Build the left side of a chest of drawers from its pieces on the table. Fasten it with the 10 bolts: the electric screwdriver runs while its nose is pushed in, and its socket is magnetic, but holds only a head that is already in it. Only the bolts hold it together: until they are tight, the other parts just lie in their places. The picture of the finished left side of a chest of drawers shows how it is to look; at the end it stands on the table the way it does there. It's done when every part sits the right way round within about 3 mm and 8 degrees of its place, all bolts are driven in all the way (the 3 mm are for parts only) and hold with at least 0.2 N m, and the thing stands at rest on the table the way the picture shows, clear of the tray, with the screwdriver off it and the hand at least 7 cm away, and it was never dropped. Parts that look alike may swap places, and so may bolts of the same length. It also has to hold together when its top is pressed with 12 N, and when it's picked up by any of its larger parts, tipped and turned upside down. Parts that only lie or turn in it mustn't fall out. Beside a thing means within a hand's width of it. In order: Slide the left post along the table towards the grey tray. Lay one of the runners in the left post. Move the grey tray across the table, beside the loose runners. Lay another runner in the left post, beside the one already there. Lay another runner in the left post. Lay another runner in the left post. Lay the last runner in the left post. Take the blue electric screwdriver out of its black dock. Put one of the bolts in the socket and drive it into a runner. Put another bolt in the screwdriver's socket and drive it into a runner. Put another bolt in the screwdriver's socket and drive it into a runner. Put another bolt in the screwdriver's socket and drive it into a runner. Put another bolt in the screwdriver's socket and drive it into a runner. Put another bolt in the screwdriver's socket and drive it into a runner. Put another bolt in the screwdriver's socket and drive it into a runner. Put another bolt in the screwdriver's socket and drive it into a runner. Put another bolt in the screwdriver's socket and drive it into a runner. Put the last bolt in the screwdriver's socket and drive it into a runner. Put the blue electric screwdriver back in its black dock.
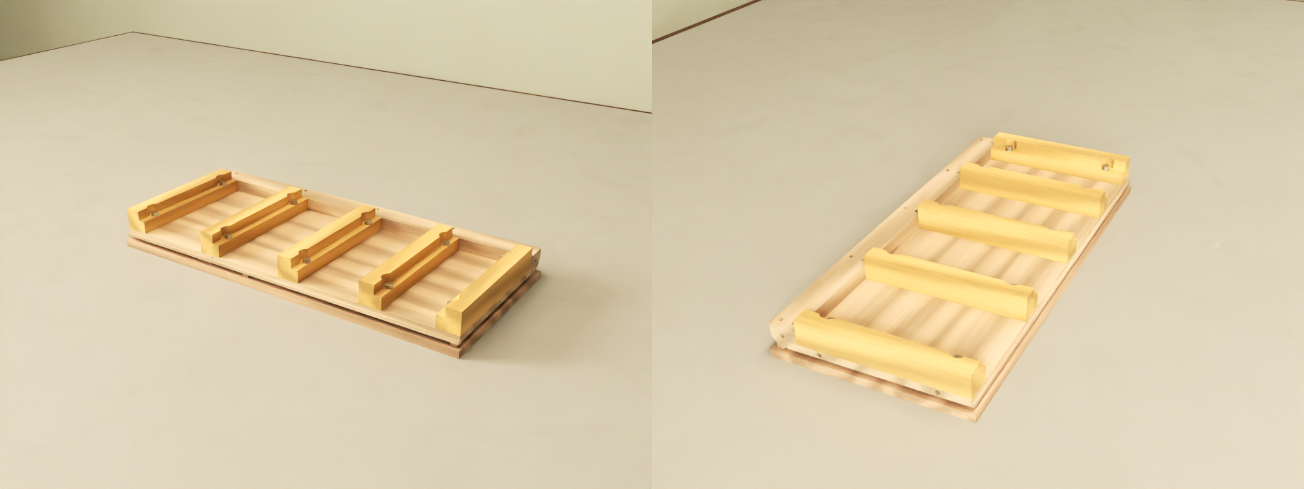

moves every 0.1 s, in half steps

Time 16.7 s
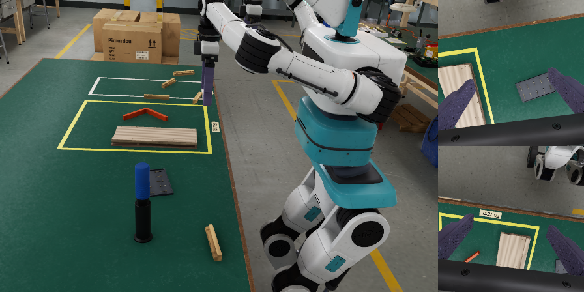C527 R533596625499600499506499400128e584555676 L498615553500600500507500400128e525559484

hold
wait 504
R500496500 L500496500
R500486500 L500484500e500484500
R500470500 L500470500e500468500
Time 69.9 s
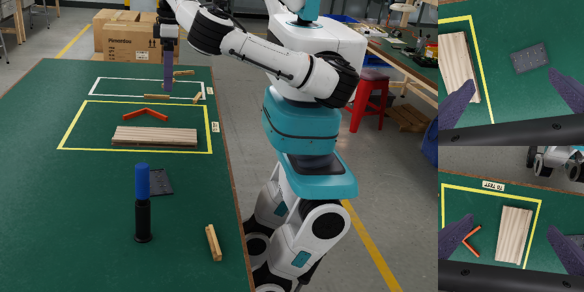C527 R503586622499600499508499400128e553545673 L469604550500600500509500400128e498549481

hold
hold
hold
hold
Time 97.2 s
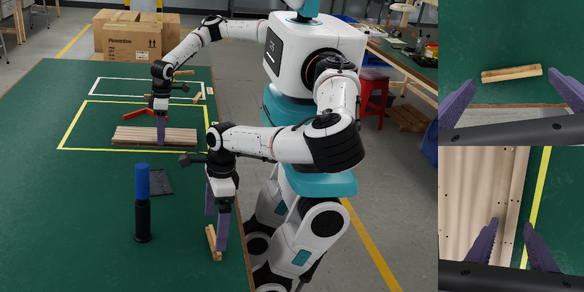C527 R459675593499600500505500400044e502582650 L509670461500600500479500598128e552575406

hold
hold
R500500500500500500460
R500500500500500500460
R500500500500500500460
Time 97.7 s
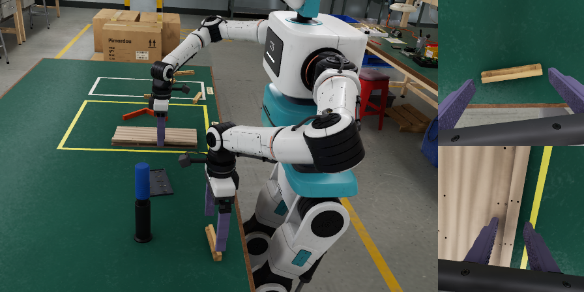C527 R459675593499600499505500400037e502582650 L509670461500600500479500598128e552575406

hold
R500500500500500500474
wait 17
R500500498500498500500
R504500494500496500500
R511500489500492500500
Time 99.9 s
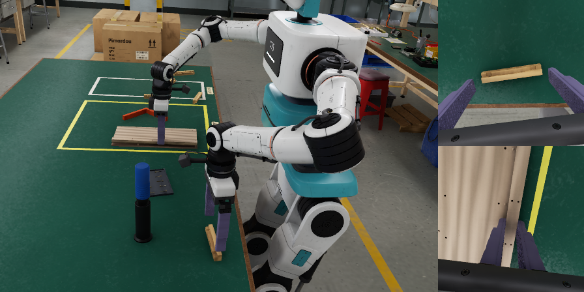C527 R459675593499600500506500400019e502582650 L509670461500600500479500598128e552575406

R520500482500486500500
R528500474498482500500
R535500469498480500500
R539500465500478500500
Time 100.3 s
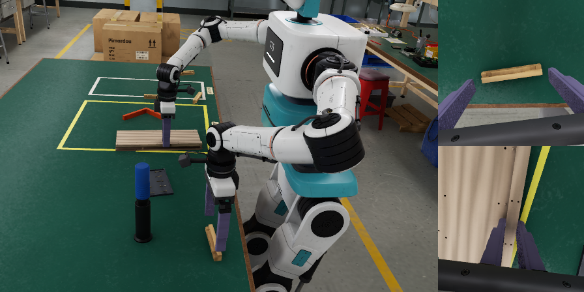C527 R465675587499600500519500402019e501582649 L509670461500600500479500598128e552575406

R539498465500478500500
R539498469498478500500
R535500471498478500500
R528500472500482498500
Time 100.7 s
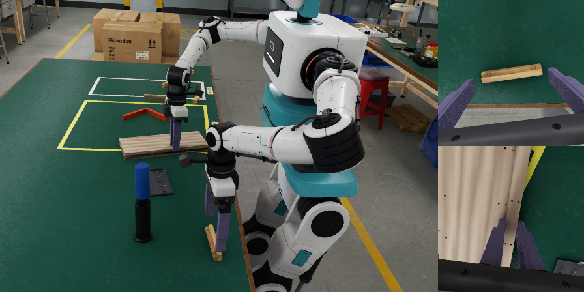C527 R474675580499600499536500407019e500583647 L509670461500600500479500598128e552575406

R518498479500488498500 L500502500
R513500489500492498500
hold
hold
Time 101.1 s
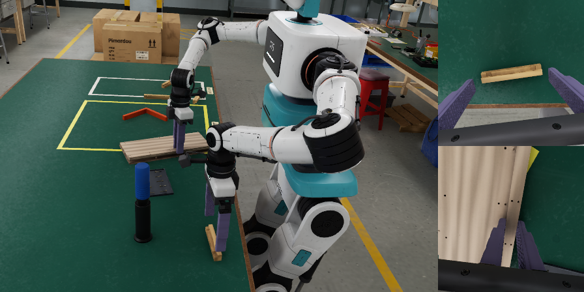C527 R477675577499600499542500409019e499583646 L509670461500600500479500598128e552575406

hold
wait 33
L500508500
L500516500
L500526502
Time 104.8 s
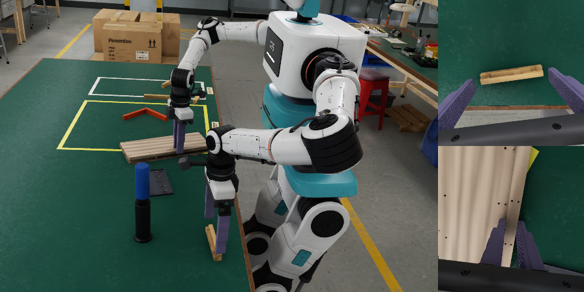C527 R477675577499600499542500409019e499583646 L509673461500600500479500598128e552575406

L500532502
L498532500
L498530500498500500500
L500522502
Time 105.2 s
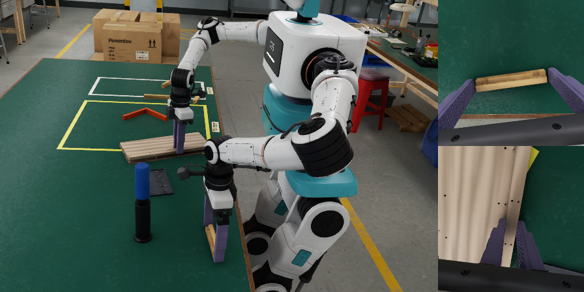C527 R477675577499600499542500409019e499583646 L508680461500600499479501598128e548578407

L500514500500500500500
hold
L502502500
L502500500500500500460
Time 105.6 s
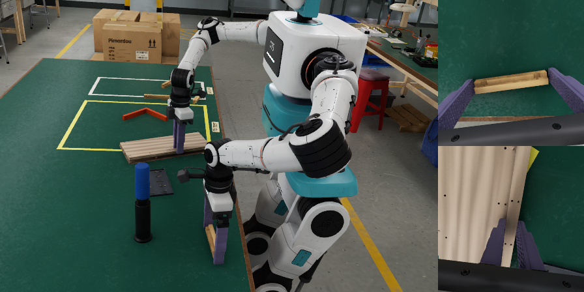C527 R477675577499600499542500409019e499583646 L508681461500600500479500598128e547578407

L500500500500500500460
L500500500500500500460
hold
L500500500500500500490
L500500500500500500490
L500500500500500500490
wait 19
R502500500500500500525
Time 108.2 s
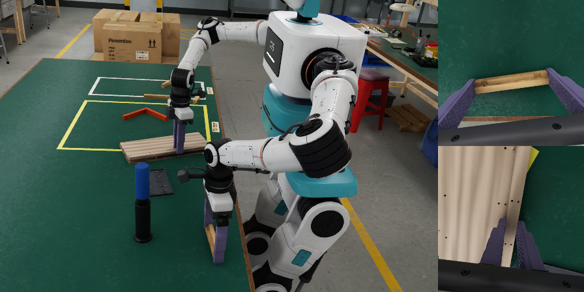C527 R477675577499600499542500409019e499583646 L508681461500600500479500598119e548578407

hold
hold
hold
R500498500
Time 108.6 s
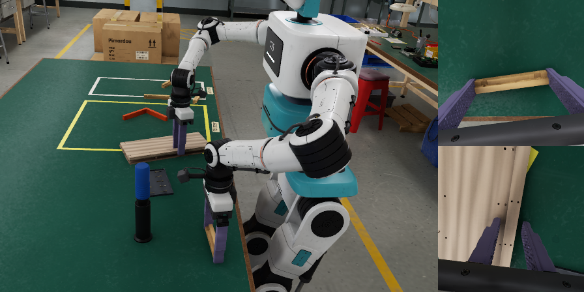C527 R477675577499600499542500409044e499583646 L508681461500600500479500598119e548578407

hold
L500498500
R498492500 L500492500
R498482500 L500482502
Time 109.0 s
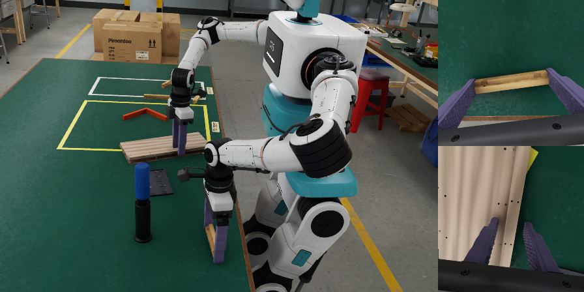C527 R477674577499600499542500409044e499583646 L508680461500600500479500598119e548578407

R500464498498504500500 L498464506502502500500
R500448496496508498500 L495448510502506500500
R501454492496520498500 L488452523506516502500
R497470488494532498500e500486504 L477468540512526505500
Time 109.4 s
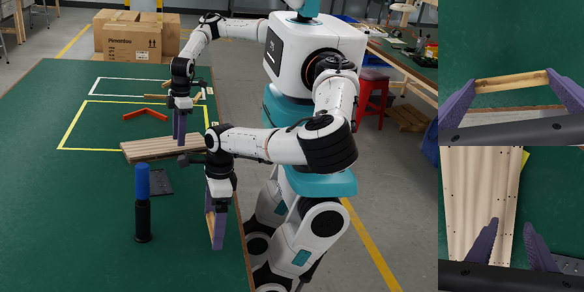C527 R477665576500600497534497406044e500579648 L507671464499600502485498599119e550576407

R497486486492536495500 L472480550516532505500e477490506
R495490486492536495504 L472486550516534505500
R495494486492536497500 L472492548516532505500
R497498486492536497500 L474496548516532505500
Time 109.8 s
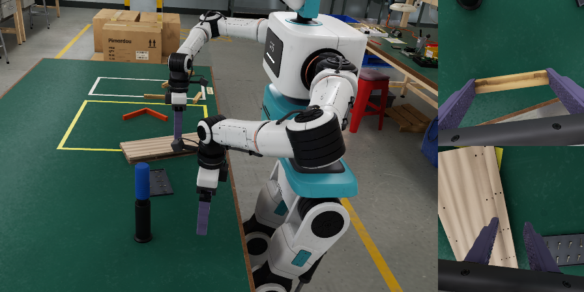C527 R476663573501600491507491401044e500578648 L501668475497599514511486599119e544574408

R497496484492536495500 L472494550515532507500
R497494486492538495500 L474494548513532509500
R497494486492538495500 L474494550513532511500
R497496486493536493500 L472492550515532511500
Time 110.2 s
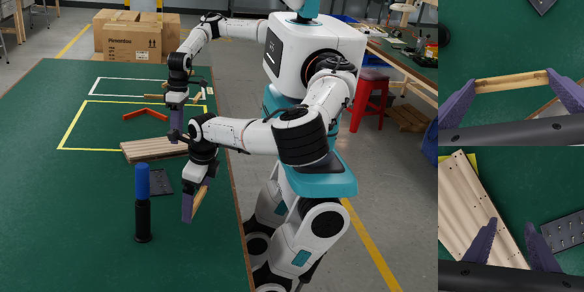C527 R475661570501599485478486404048e501580649 L495666486496597525536478591119e538575411

R495496488491536493500 L472492550515530511500
R495496488491536493503 L472492550515530511500
R497496486493536491500 L474492550513530513500
R497496486493536491500 L474492548513530515500e477502514
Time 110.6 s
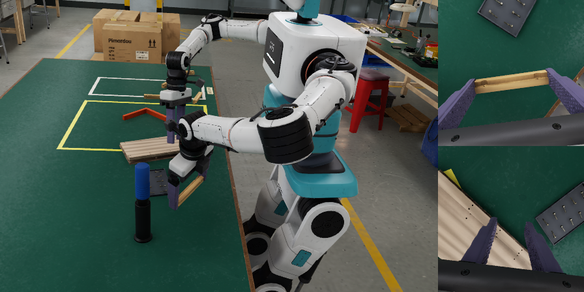C527 R474660568502598479451483415048e501581650 L489665498495593537558473577119e533577414

R497494486493534491500 L476492548515530515500
R497494486493534491495 L476492548515530515500
R497496486493536489500 L474492548515528517500
R495494486493536489500 L470492550513528517500
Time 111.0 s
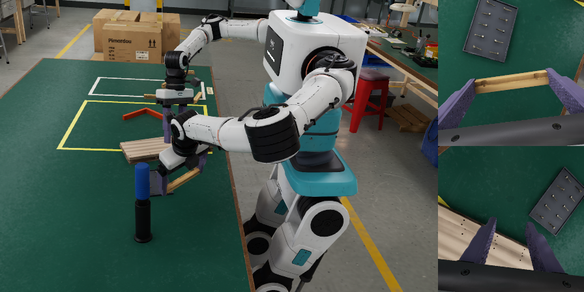C527 R473659565503596473428483432050e502581650 L483663509494588548577474558119e528579417

R497494486493534489506 L472492552513528517500
R497496486493534489500 L472492552514528519500
R497494486493534487500 L474492548514526521500
R497494486493534487500 L474492548514526521500
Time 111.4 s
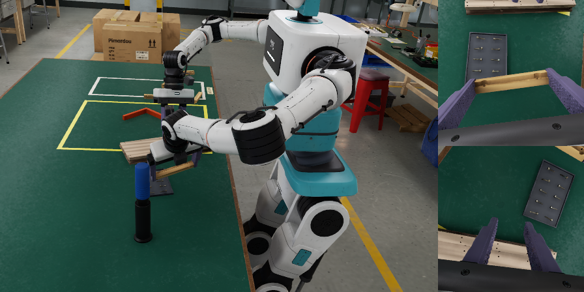C527 R472658562503594467412487455046e502582650 L477661520493581558591481537119e523583422

R497494486493534487500 L474492548512526521500
R497494486493534485504 L474492548512524521500e478516522
R497494486493534485500 L476492546512524519500
R497496486493534485500 L481492541513522517500
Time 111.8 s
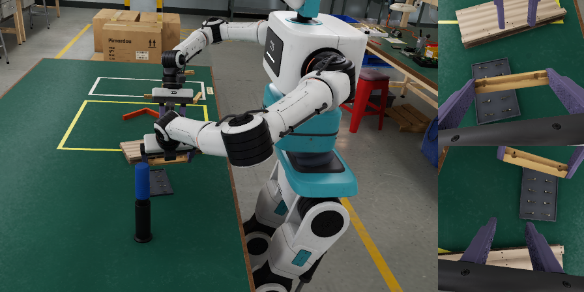C527 R472657559504592462402496480050e503584651 L471659531493574567598493517119e518587427

R497494486493534485500 L486494529509514513500
R497494486493534483500 L491498515505508508500
R497494486493532483500 L495500508
R497494486493532483503e502498502 L498500502502502502500
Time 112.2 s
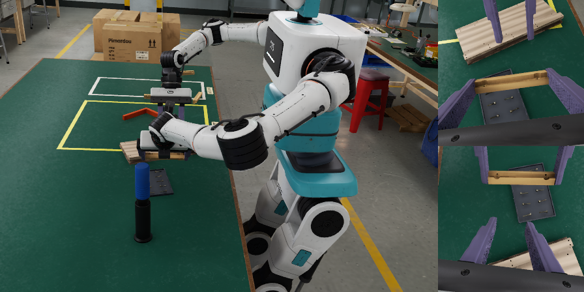C527 R471656556505590456401508506050e503585651 L469659535494571570600500509119e517590429

R497494486493532483500
R497494486493532481500
R497496486492532481495
R495494486493532481500
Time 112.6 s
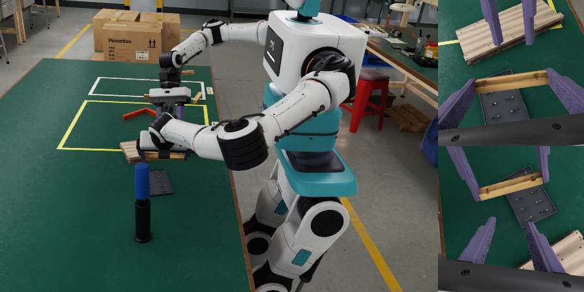C527 R471655553505586450407523530053e503586651 L469659535494570571600500509119e517590429

R497494486493532481500
R497496486494530479505
R497496488494530479500
R497494486494530479500
